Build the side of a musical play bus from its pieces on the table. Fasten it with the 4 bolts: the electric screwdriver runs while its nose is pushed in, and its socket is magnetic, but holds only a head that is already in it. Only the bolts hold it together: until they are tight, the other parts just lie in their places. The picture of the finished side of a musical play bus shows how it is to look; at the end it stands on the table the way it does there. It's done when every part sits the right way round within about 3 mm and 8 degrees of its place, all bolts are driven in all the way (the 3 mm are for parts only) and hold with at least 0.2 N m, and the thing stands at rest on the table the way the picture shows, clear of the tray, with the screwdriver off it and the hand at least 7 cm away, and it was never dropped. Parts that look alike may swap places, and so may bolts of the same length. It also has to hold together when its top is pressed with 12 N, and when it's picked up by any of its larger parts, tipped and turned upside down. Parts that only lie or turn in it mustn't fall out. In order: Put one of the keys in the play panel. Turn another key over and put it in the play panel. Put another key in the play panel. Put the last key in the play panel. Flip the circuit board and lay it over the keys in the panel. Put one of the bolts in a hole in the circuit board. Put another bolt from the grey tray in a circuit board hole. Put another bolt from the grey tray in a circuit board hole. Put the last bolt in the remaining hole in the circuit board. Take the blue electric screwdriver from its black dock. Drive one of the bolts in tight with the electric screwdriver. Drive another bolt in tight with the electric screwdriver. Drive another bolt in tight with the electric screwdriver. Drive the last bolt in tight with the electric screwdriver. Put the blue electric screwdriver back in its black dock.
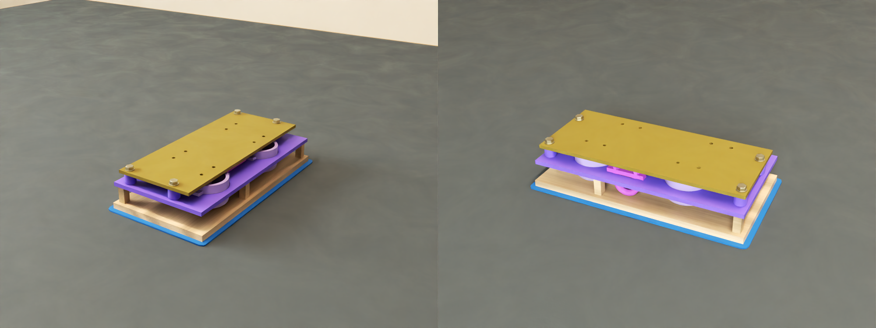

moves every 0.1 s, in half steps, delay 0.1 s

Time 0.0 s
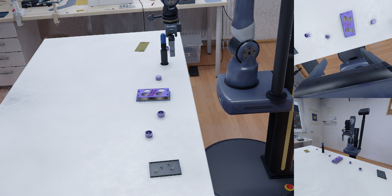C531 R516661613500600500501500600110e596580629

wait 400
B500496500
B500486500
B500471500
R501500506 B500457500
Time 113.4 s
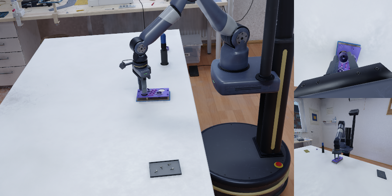C531 R479717627500600500460500592030e541605651

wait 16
R502502500
R502506500
R502508500
R501510502
R500510502
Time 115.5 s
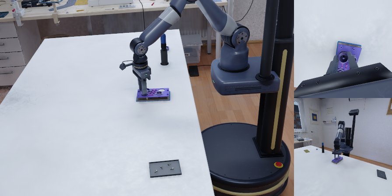C531 R479718627500600500460500592030e540605651

R500506502
R500504500
R502504500
hold
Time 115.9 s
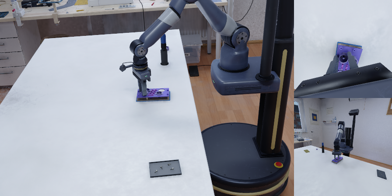C531 R479720627500600500460500592030e539606651

R503502503
R503504503
R501504502
R500504502
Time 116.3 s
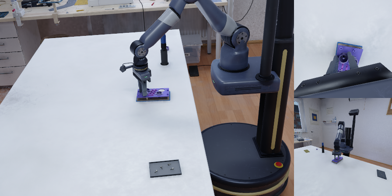C531 R479721627500600500460500592030e539607650

R501506502
R502508500
R502510500
R502514500
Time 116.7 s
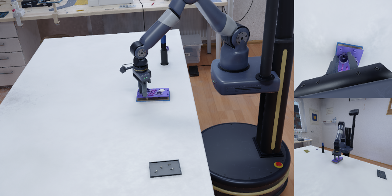C531 R479722627500600500460500592030e538607650

R501498502
hold
hold
hold
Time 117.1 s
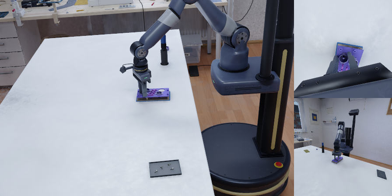C531 R479722627500600500460500592030e538607650

hold
R502498500500500500514
R502498500500500500504
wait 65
R500494502
